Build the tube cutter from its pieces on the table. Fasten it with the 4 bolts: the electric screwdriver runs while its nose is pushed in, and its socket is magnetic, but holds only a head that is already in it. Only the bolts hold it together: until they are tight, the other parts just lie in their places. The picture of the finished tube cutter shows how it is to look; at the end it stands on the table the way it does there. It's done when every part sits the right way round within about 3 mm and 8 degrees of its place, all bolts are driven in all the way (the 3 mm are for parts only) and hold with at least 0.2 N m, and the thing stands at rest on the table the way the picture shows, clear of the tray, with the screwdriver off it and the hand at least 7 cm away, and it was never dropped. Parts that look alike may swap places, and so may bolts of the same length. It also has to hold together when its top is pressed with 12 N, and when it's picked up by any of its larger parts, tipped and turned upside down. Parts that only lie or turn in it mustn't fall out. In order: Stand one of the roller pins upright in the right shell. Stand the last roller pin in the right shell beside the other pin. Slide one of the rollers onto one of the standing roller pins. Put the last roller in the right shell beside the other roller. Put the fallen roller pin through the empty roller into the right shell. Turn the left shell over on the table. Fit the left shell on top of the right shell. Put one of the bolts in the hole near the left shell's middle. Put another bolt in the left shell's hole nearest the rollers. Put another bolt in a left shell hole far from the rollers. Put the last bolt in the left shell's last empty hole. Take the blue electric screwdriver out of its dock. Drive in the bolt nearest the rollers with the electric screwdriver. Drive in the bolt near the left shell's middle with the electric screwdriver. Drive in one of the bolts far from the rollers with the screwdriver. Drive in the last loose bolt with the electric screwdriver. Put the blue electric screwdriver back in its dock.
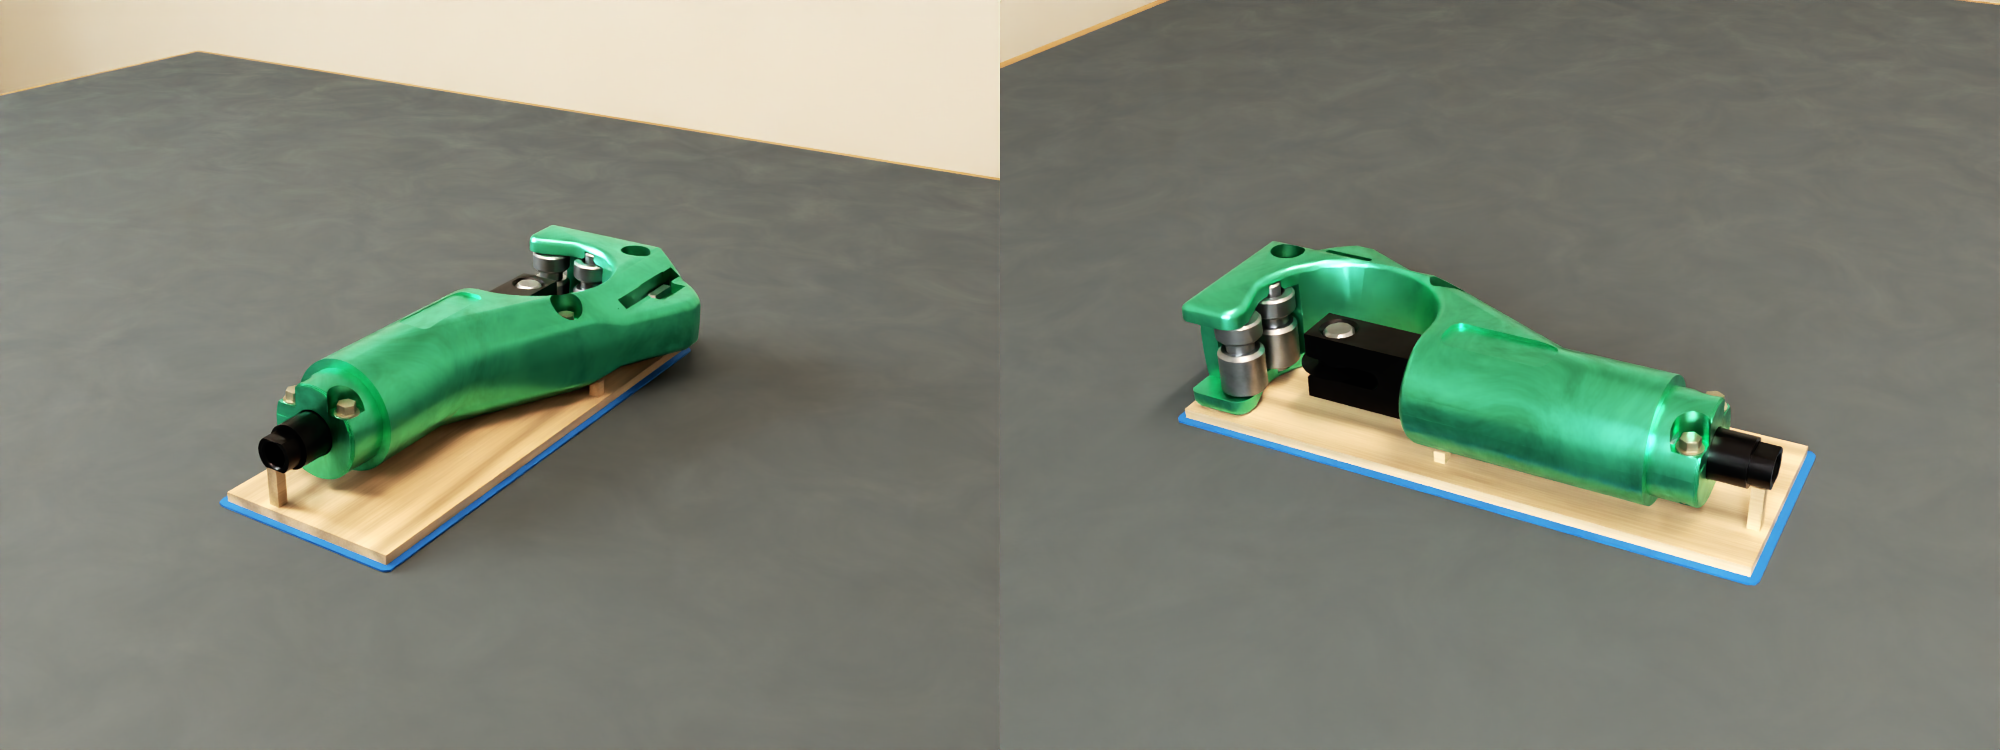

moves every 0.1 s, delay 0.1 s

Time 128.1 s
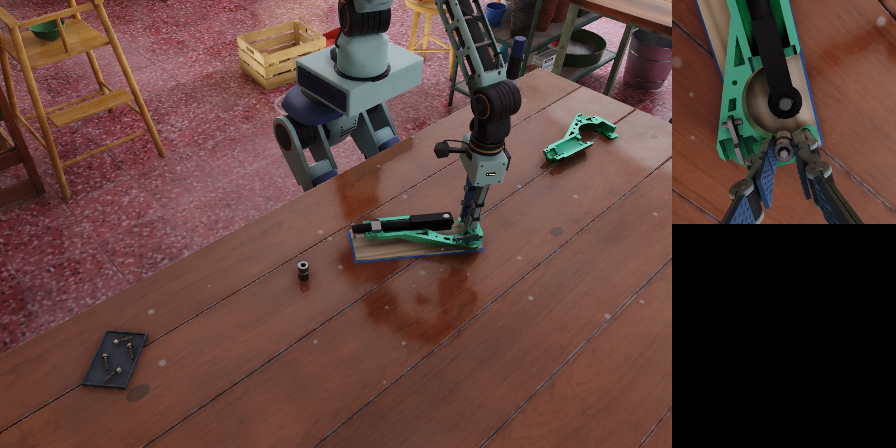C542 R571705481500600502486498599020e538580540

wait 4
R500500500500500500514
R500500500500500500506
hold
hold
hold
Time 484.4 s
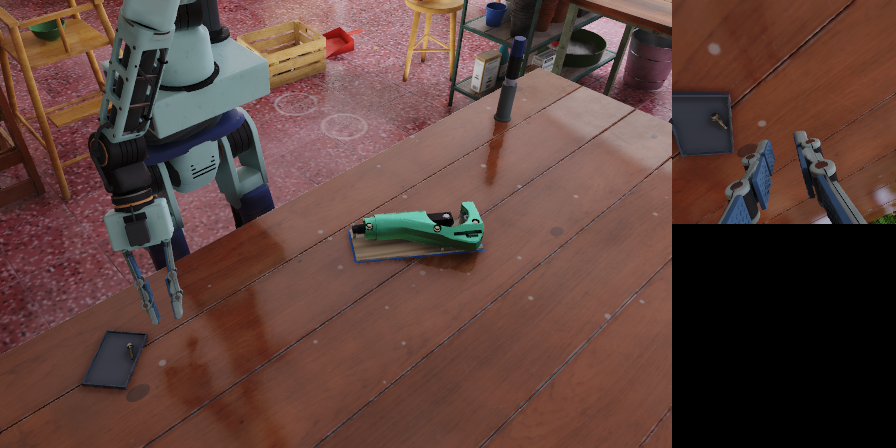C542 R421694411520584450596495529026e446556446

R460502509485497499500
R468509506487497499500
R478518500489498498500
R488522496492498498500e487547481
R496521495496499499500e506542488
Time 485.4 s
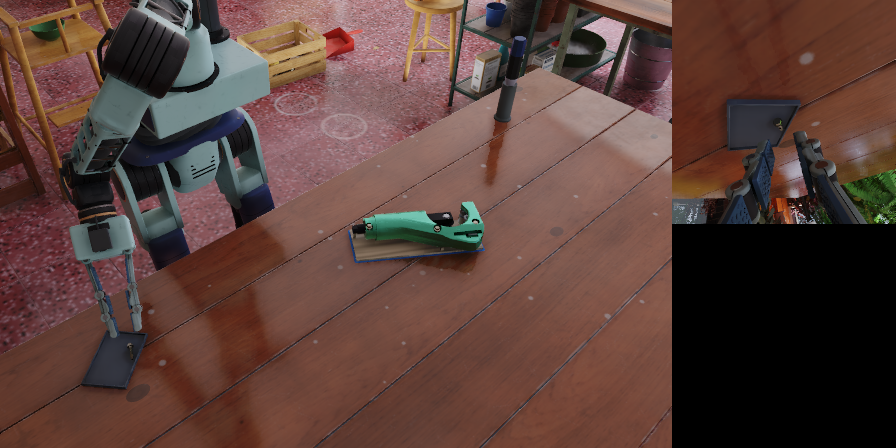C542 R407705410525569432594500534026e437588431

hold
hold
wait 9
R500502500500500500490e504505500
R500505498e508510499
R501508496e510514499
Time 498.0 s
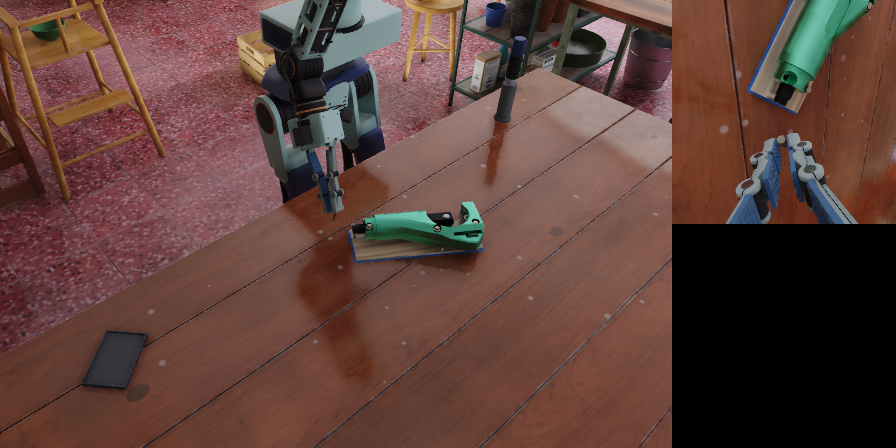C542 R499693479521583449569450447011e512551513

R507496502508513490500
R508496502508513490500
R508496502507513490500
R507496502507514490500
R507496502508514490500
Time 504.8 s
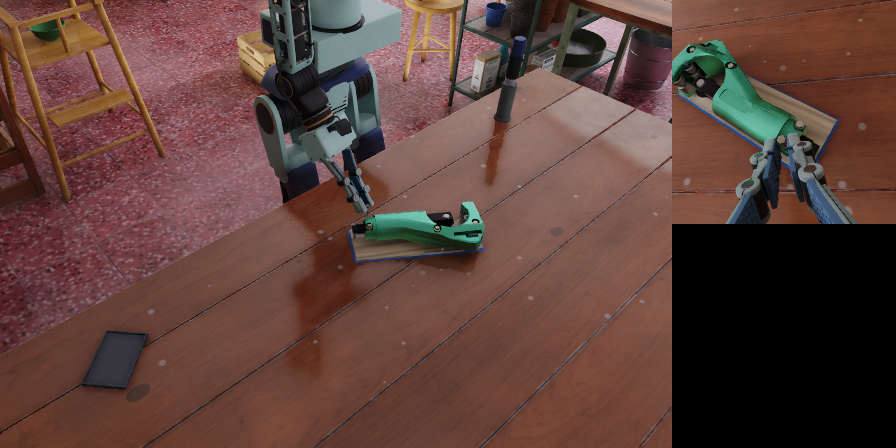C542 R514698484547581464440499420011e479553514

R500504501
R500503500
R500502500
R500501500
R500501500
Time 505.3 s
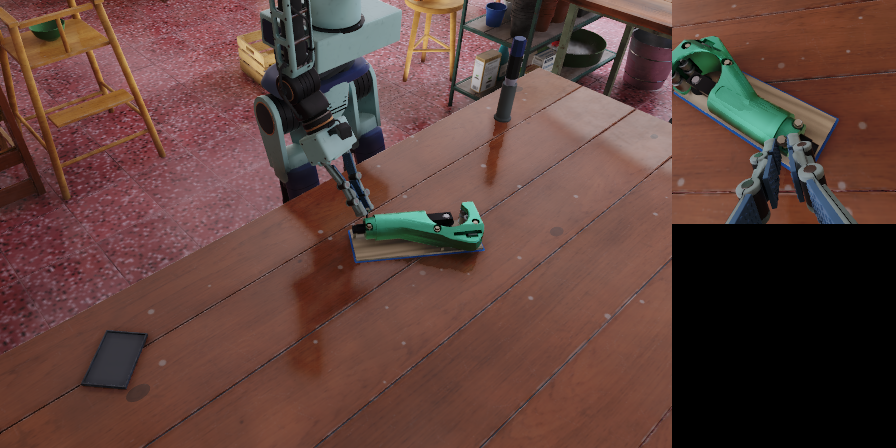C542 R513700484546581463440498420011e479555512

hold
R500500500
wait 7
R500500499
hold
hold
R500500501
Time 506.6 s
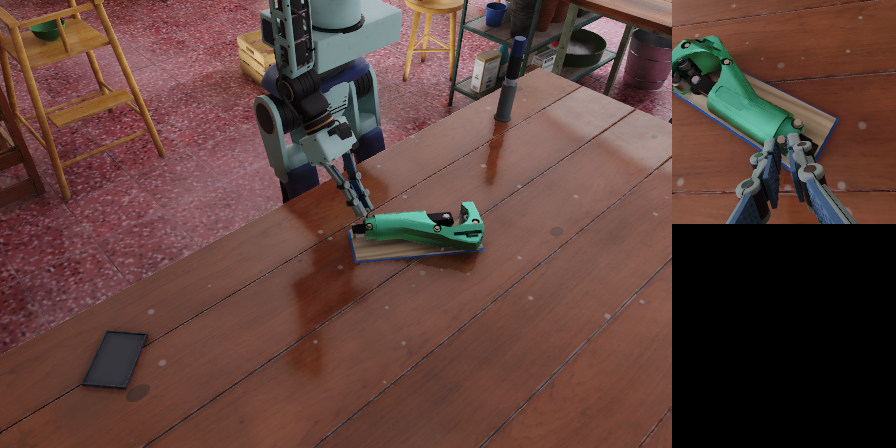C542 R513700483546581463440498420011e479555512

R500500502
hold
R499500500
hold
R499501499
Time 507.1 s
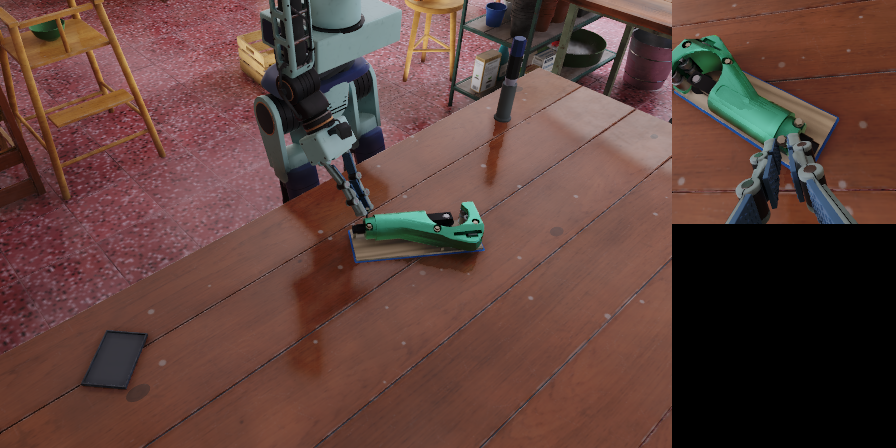C542 R513700484546581463440498420011e479555512

hold
hold
R501500500
hold
R501501501
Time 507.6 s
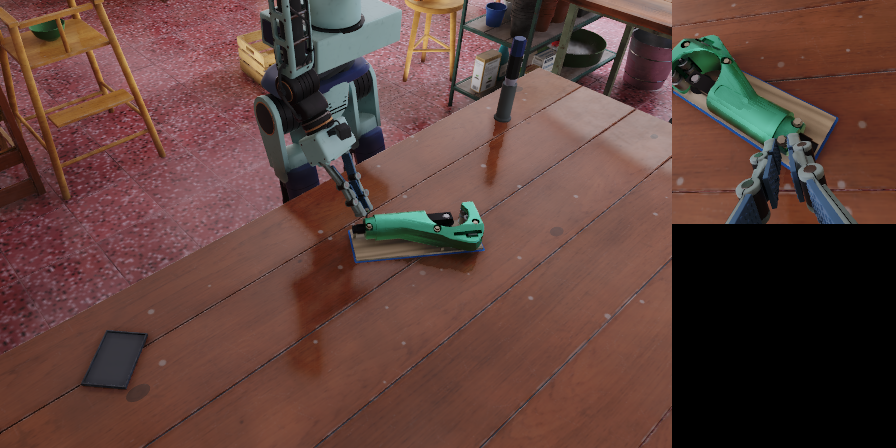C542 R513700484546581463440498420011e479555512

R500501501
hold
R500501500
R500502499
R500503499
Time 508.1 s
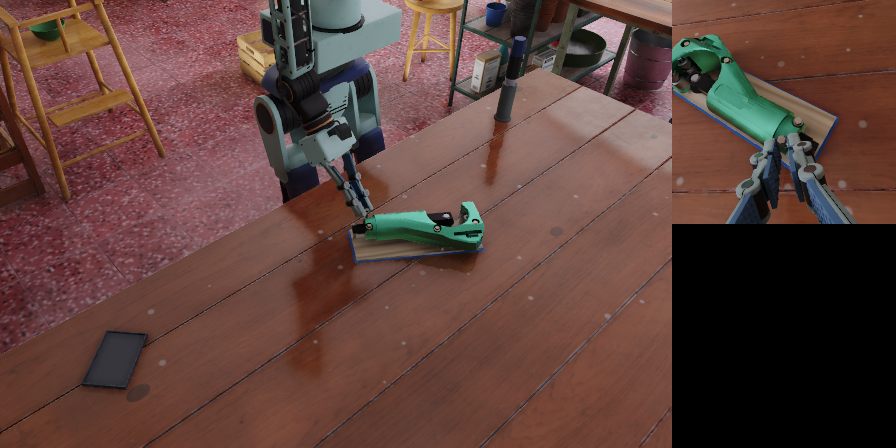C542 R513700484546581463440498420011e479556512

R500503500
R500503500
R500503500
hold
hold
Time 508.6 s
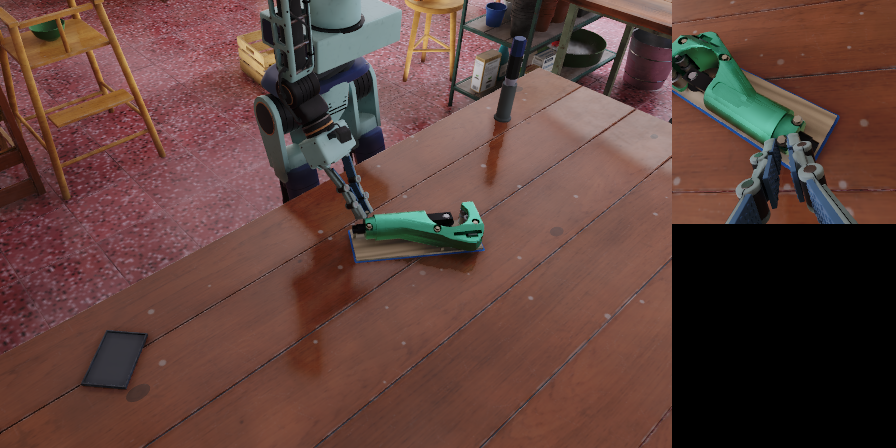C542 R513702484546581463440498420011e479557511

hold
hold
hold
R500500500500500500514
R500500500500500500505
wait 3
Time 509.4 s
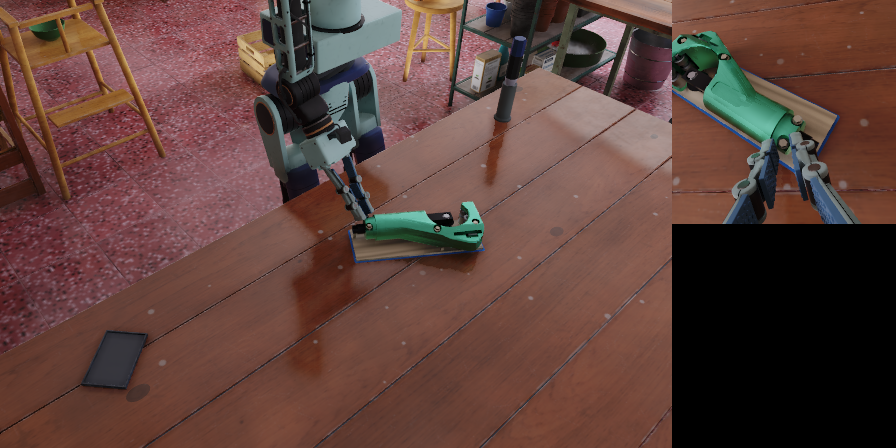C542 R513702484546581463440498420016e479557511

hold
hold
hold
hold
hold
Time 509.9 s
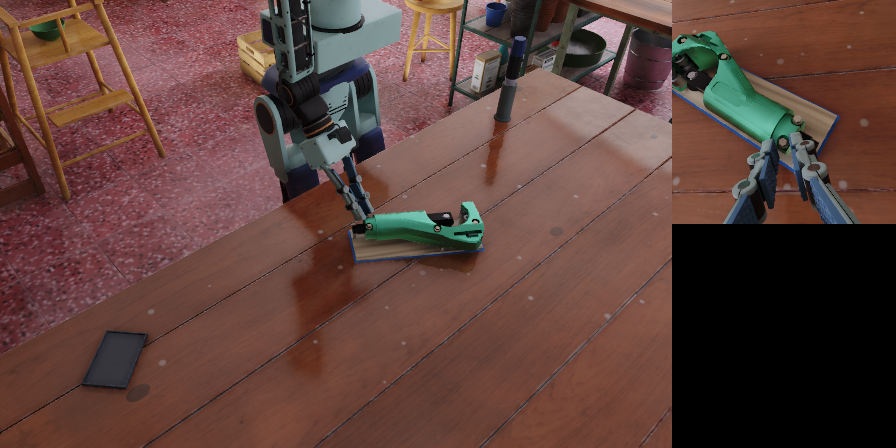C542 R513702484546581463440498420016e479557511

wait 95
R499495501
R497488503
R495478506501500502500
R495471508503500504500
R500466513507500507500
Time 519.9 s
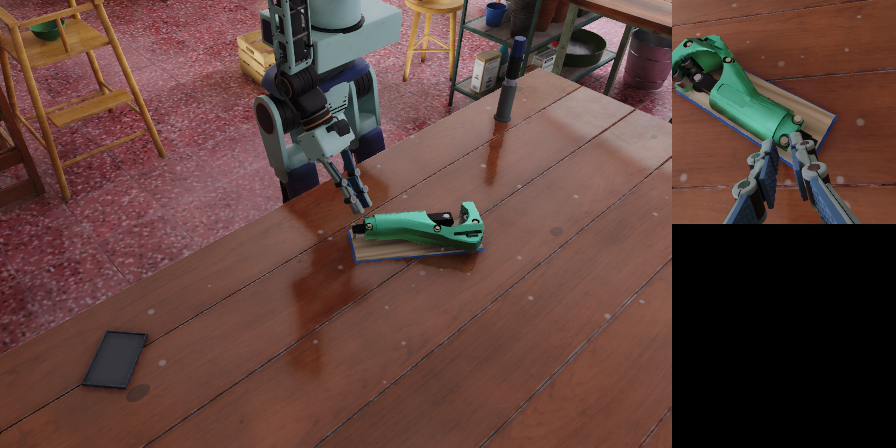C542 R512697485545581464440498420016e479551515

R505465517509501510500
R504477513507501508500e504471532
Re484492515
Re475503505
R500501500e475504503
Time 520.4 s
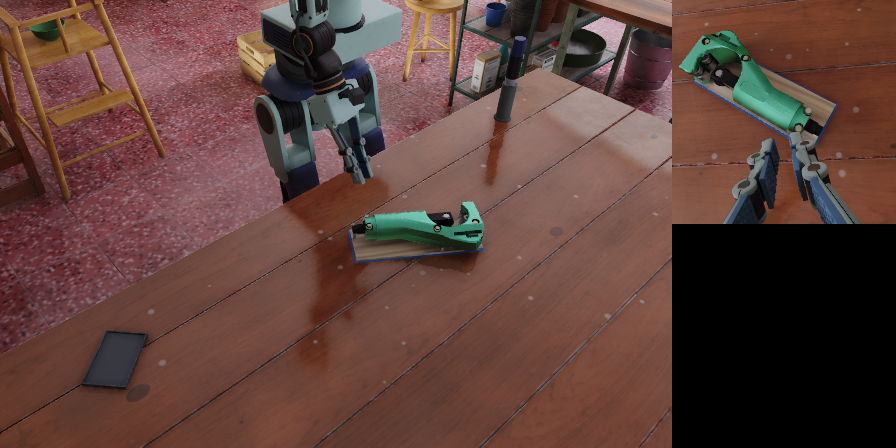C542 R512684491534590472439499421016e479535531

Re477504503
Re480504503
Re482505503
Re484505503
Re485504503
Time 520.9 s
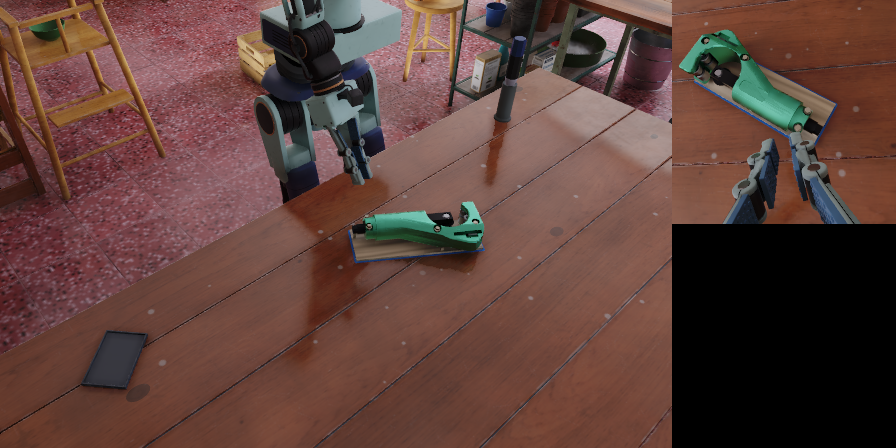C542 R513684491535590472439499421016e470537532

Re487504502
R504496504502500502530e502496504
R513487515506500508500
R522480525510501512500
R530480530511502513500
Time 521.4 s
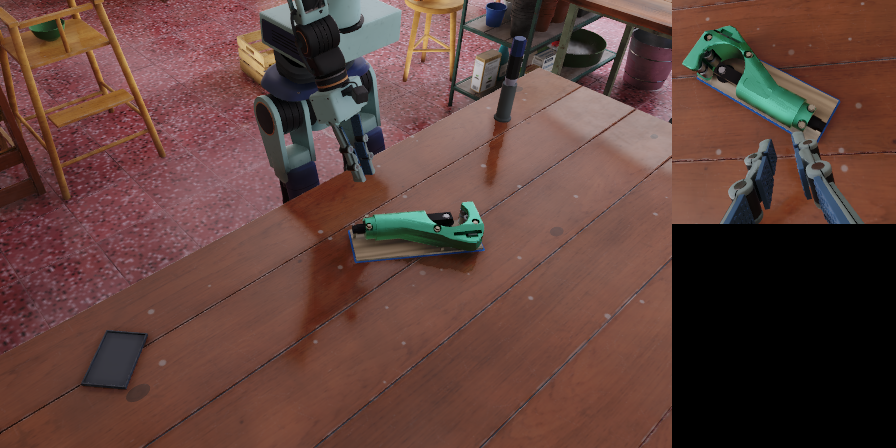C542 R516680495528593478439499421036e478531537

R534482533511502512500
R536485533509501511500e551484521
R537485534508501509500
R537485536507501507500
R536485537506501505500
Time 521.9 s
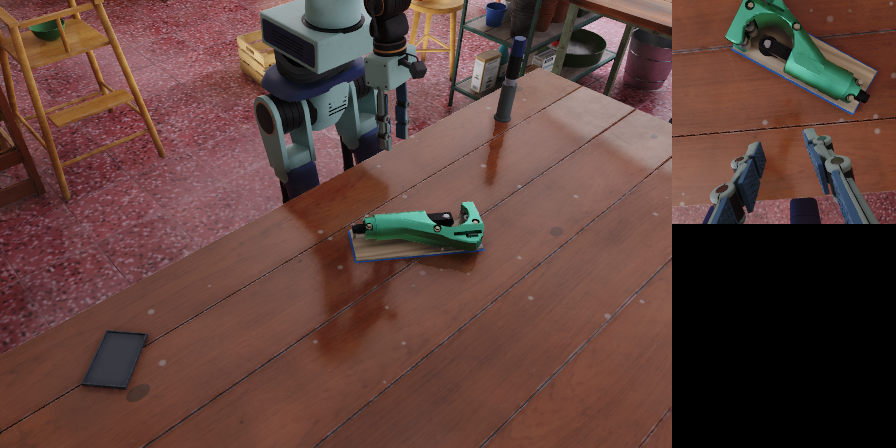C542 R532672511509599492437500422046e500523547

R535485536504501504500
R534485535503501503500
R534484535503501502500
R534484535503501501500
R536485536502501500500
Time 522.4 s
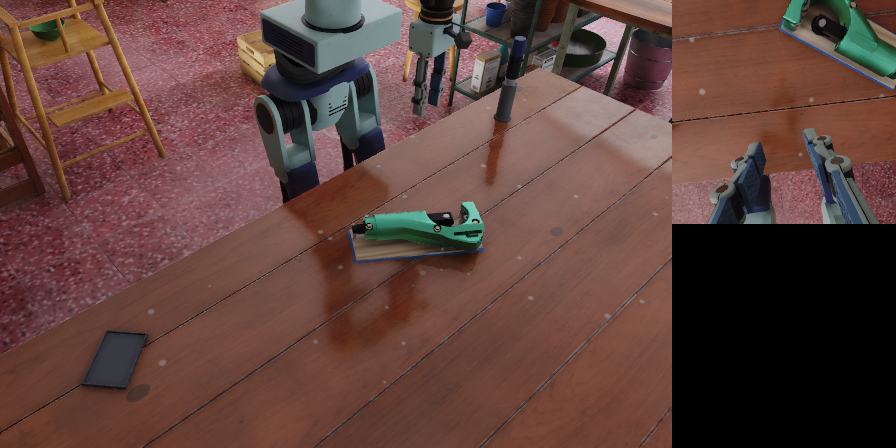C542 R553662533500600499435499424046e511519561

R535487535
R535486536501501499500
R534485536500502499500
R534484536
R534484536500501498500
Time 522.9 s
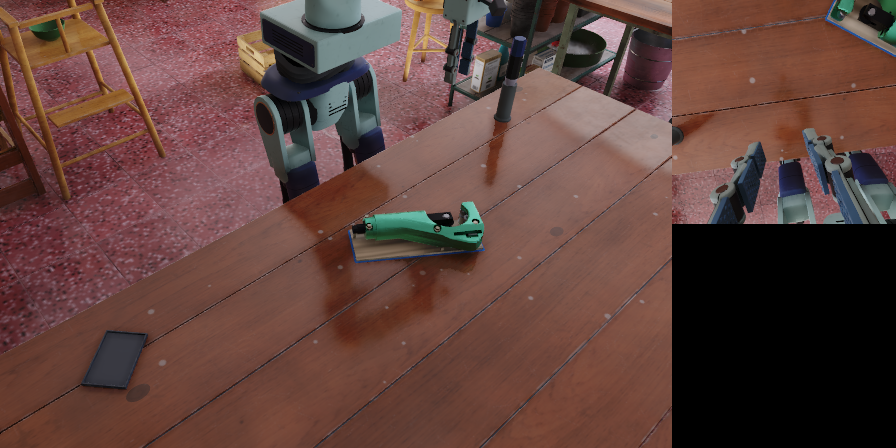C542 R572654552500600499433499426046e515518568

R534485535500501498500
R533485534500501498500
R533484534500501498500
R534483535499501498500
R535485535499501499500
